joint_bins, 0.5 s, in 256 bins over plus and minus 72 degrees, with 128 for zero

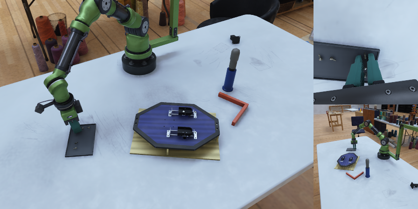R joints 56 46 -2 84 -11 63 -163, 268 -401 16, 1 9 -100, -99 11 0, 13. Camera 1015 -469 768, -64 36 -68, 49 87 -1

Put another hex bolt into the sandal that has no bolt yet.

128 128 128 128 128 128 128 11
